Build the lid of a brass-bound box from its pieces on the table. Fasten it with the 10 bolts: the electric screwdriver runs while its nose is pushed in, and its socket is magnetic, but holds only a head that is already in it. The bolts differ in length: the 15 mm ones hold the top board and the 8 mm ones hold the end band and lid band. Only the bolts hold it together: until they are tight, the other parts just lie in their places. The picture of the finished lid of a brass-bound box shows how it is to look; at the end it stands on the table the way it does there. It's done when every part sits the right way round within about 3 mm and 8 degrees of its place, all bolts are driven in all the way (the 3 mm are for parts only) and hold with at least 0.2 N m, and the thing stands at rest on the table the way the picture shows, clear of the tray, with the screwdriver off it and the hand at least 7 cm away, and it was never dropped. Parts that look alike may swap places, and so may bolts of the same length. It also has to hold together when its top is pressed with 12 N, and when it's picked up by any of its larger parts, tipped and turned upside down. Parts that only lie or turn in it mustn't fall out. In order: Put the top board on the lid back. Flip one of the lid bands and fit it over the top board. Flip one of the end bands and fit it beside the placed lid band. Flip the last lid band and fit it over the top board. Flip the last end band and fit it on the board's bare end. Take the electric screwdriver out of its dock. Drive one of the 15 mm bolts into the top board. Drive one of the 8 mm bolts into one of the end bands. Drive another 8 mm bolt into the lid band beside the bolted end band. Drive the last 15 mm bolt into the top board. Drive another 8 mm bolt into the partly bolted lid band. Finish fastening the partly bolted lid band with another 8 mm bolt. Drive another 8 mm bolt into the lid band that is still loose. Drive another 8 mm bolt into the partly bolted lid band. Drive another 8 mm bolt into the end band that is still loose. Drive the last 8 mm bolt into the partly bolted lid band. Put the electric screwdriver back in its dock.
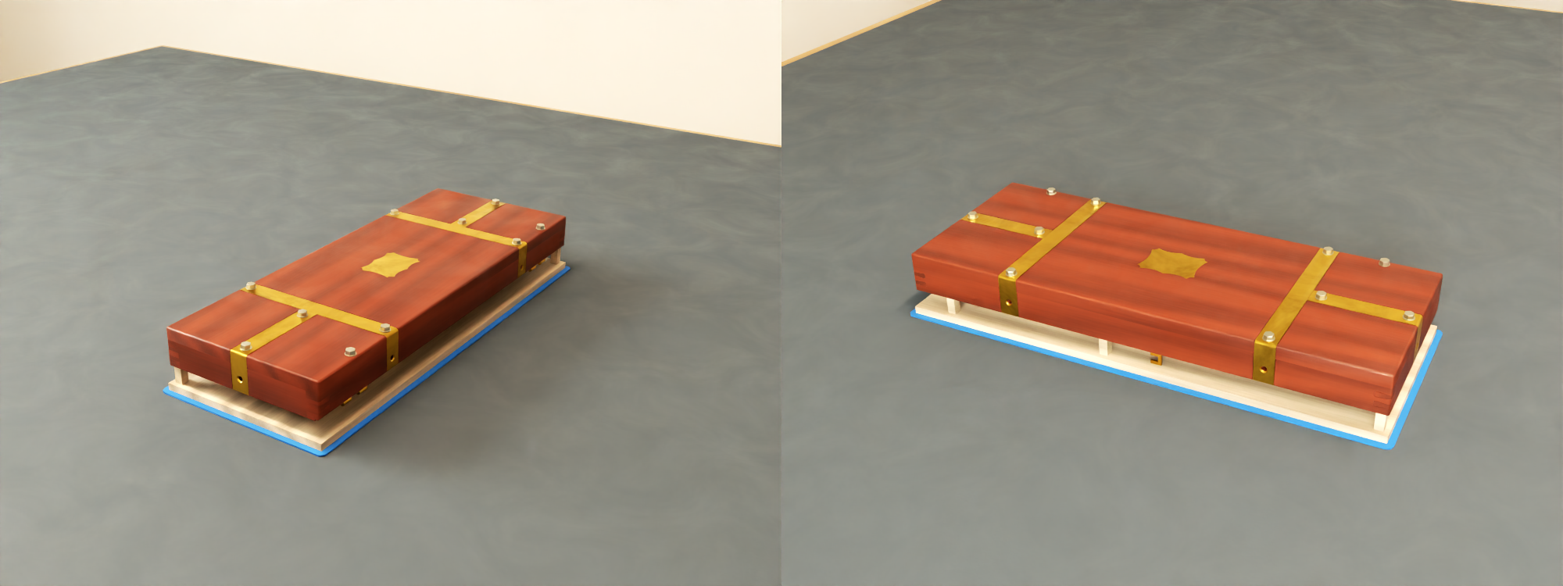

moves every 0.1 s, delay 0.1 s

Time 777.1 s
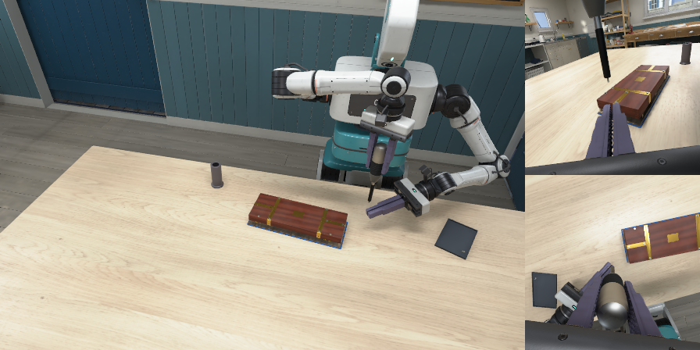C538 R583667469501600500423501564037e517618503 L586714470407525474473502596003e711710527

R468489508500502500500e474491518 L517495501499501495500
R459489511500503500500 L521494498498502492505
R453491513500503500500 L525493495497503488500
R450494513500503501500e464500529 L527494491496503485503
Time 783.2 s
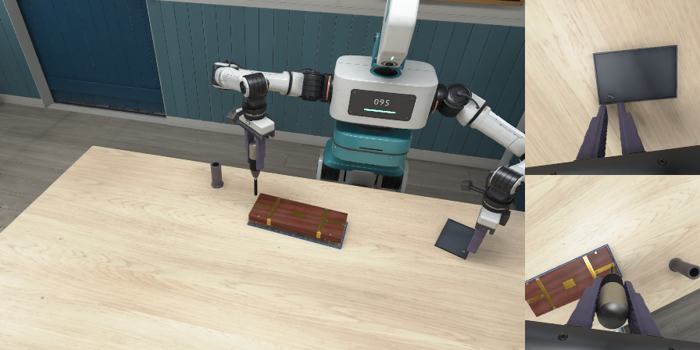C538 R495680490500600498438501579037e468637557 L661726445501600501557499582017e717675493

hold
hold
hold
hold
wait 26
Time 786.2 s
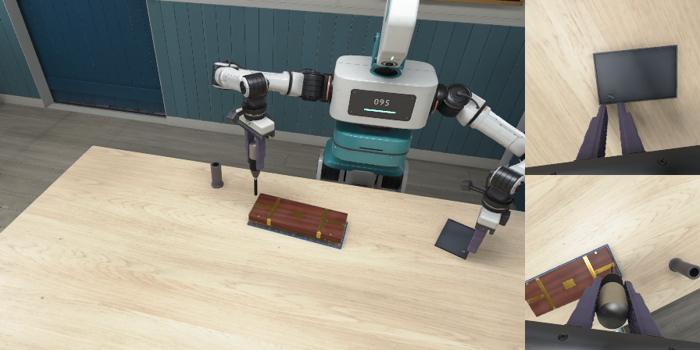C538 R495680490500600498438501579037e468637557 L661726445501600501557499582017e717675493

hold
hold
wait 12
R501501500
R501505500
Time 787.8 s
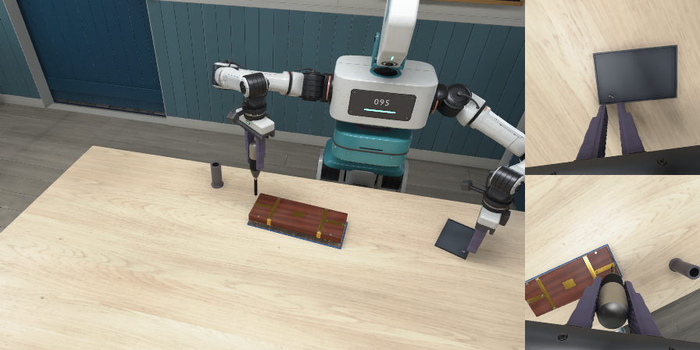C538 R495680490500600498438501579037e468637557 L661726445501600501557499582017e717675493

R501510500
R500514500
R500513500
R501511501
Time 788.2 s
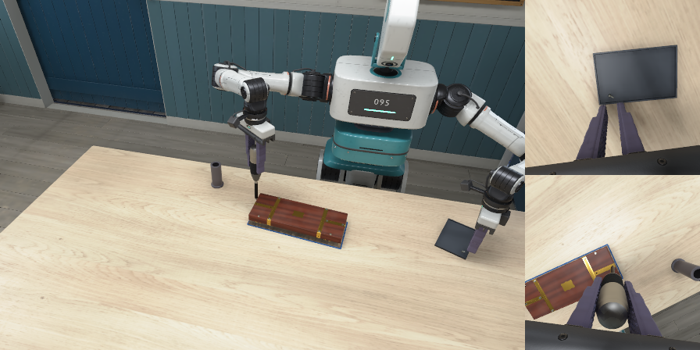C538 R495685490500600498438501579037e468639558 L661726445501600501557499582017e717675493

R501507500
R501504500
hold
R500500500
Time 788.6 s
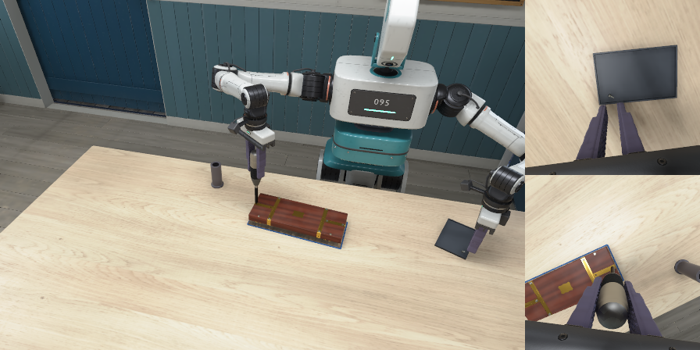C538 R496689490500600498438501579037e467640558 L661726445501600501557499582017e717675493

R500500500
hold
hold
hold
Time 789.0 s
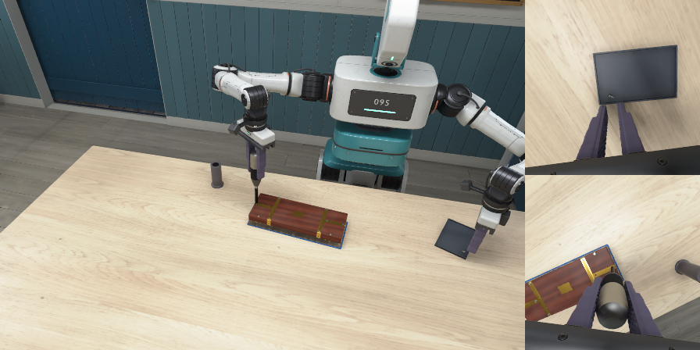C538 R496689490500600498438501579037e467640558 L661726445501600501557499582017e717675493

Re499515496
hold
hold
hold
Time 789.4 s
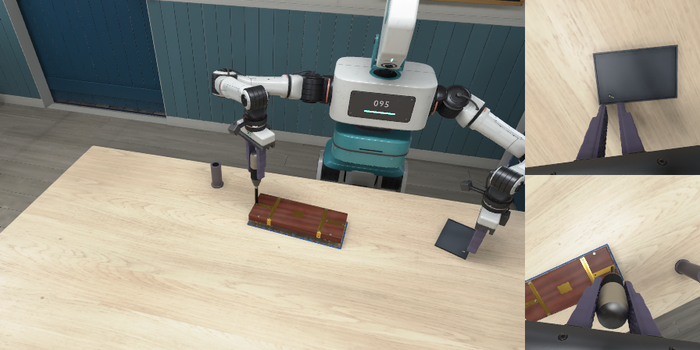C538 R496689490500600498438501579037e467644557 L661726445501600501557499582017e717676492

R500499500
R500500500
R500502500
R500504500
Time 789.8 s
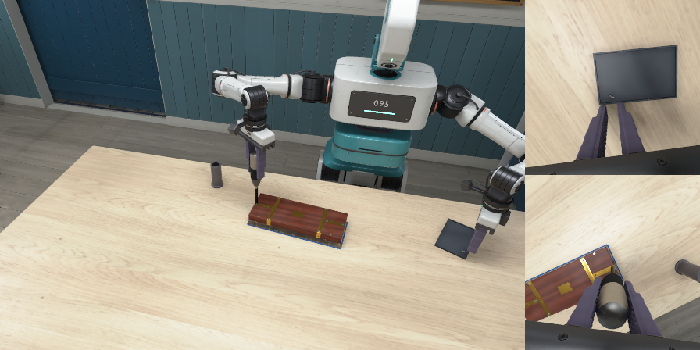C538 R496690490500600498438501579037e467644557 L661726445501600501557499582017e717676492

R500504500
R500505500
L500500500
hold
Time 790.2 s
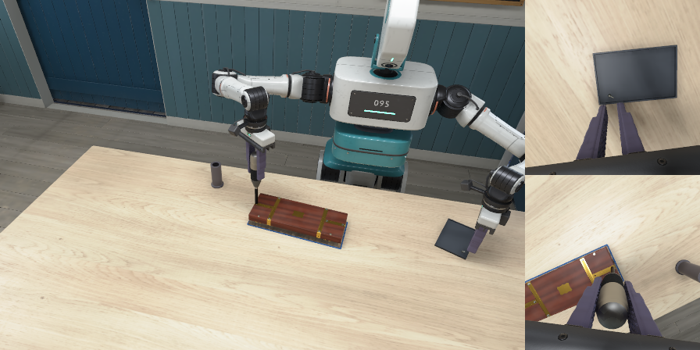C538 R496690490500600498438501579037e467644557 L661726445501600501557499582017e717676492

hold
hold
hold
hold
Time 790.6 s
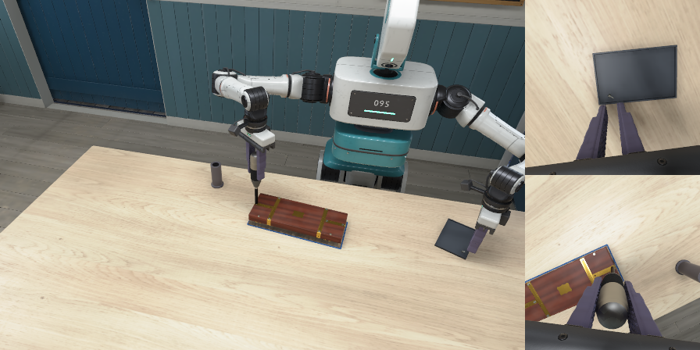C538 R496690490500600498438501579037e467644557 L661726445501600501557499582017e717676492

hold
R500504500
hold
hold
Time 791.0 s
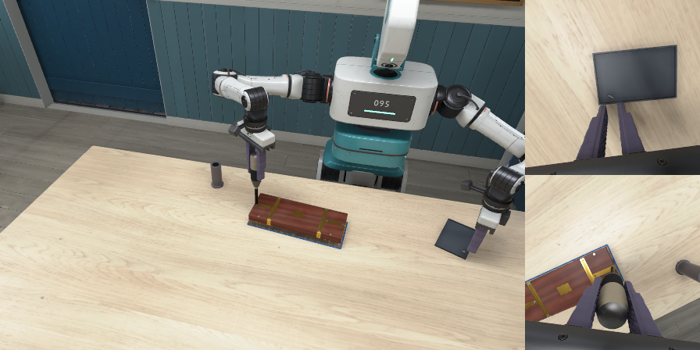C538 R496691490500600498438501579037e467644557 L661726445501600501557499582017e717676492

hold
hold
hold
hold
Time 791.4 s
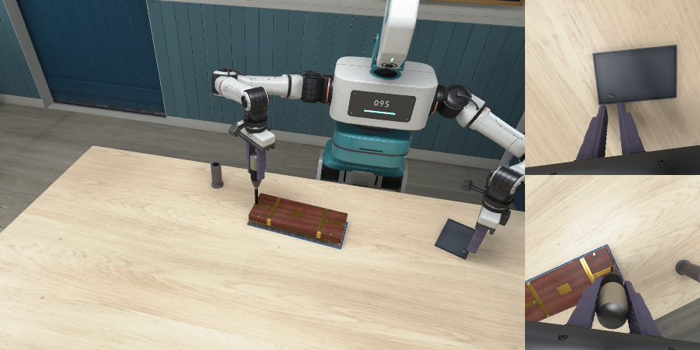C538 R496691490500600498438501579037e467644557 L661726445501600501557499582017e717676492

hold
hold
hold
R500504500
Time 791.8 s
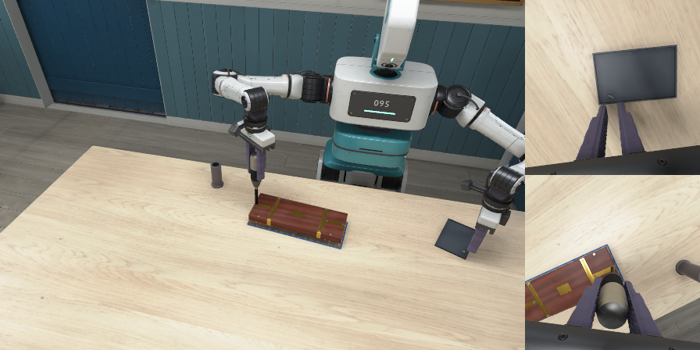C538 R496691490500600498438501579037e467644557 L661726445501600501557499582017e717676492

hold
hold
hold
hold
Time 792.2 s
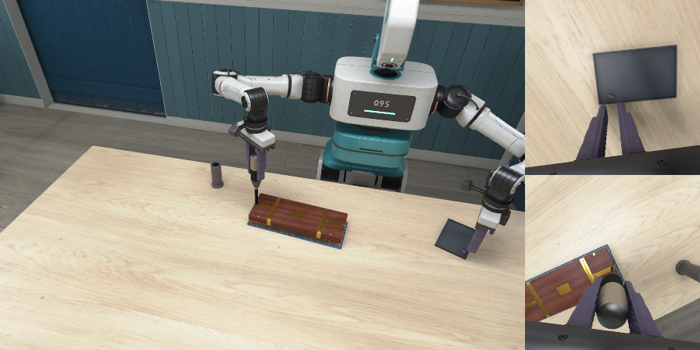C538 R496691490500600499438501579037e467644557 L661726445501600501557499582017e717676492

hold
hold
hold
hold
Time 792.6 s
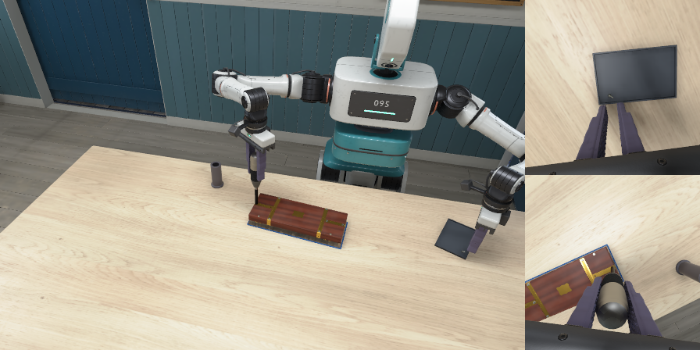C538 R496691490500600499438501579037e467644557 L661726445501600501557499582017e717676492

R500504500
hold
hold
hold
